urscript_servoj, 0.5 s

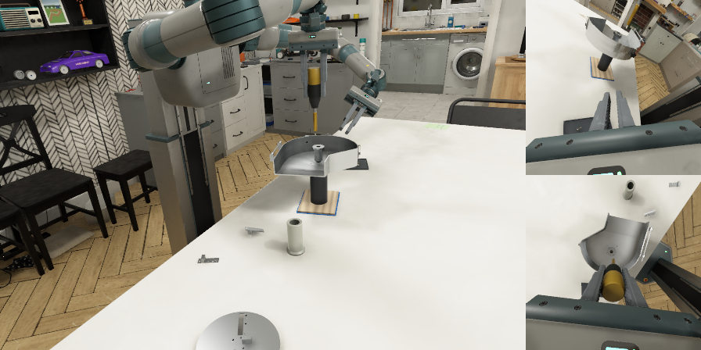R joints 99 20 -83 115 -78 95 -14, 481 -13 346, 0 2 -100, -94 -35 0, 36. L joints 68 69 -94 103 -37 56 -59, 472 253 159, -15 -85 -51, -83 -18 53, 14. Torso joints 742. Base. Camera 925 -927 563, -52 74 -42, 83 55 -8
servoj([1.7285, 0.3443, -1.4454, 2.0002, -1.3675, 1.6562, -0.2473]) # right
rq_move(183) # right
servoj([1.1919, 1.2108, -1.6442, 1.7986, -0.6508, 0.9852, -1.0348]) # left
rq_move(228) # left
set_torso([0.742])
set_base([0.000, 0.000, 0.0000])

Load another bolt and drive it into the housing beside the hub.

servoj([1.6423, 0.4493, -1.4885, 2.0794, -1.4645, 1.6310, -0.4122]) # right
rq_move(255) # right
servoj([1.4217, 1.1721, -1.8696, 1.8945, -0.9838, 0.8846, -0.2183]) # left
rq_move(234) # left
set_torso([0.738])
set_base([0.000, 0.000, 0.0003])
